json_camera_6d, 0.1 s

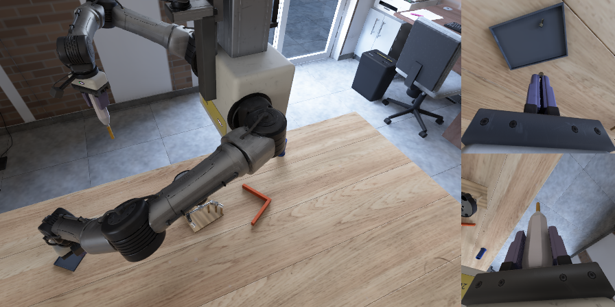R -419 -163 877, -2 67 74, -93 -28 24, 34. L -482 310 893, -7 65 76, 67 -53 52, 2. Base. Camera 1701, 2 -68 -73
{"right": {"position": [-0.419, -0.163, 0.877], "rotation": [-0.369, 0.682, -0.632, -0.929, -0.283, 0.238], "gripper": 0.034}, "left": {"position": [-0.482, 0.310, 0.893], "rotation": [-0.735, -0.547, 0.400, 0.674, -0.529, 0.516], "gripper": 0.002}, "base": [0.000, 0.000, 0.000]}

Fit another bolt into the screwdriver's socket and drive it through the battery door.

{"right": {"position": [-0.405, -0.116, 0.845], "rotation": [-0.368, 0.681, -0.633, -0.930, -0.281, 0.238], "gripper": 0.000}, "left": {"position": [-0.447, 0.285, 0.884], "rotation": [-0.627, -0.752, 0.204, 0.736, -0.486, 0.471], "gripper": 0.003}, "base": [0.000, 0.000, 0.000]}
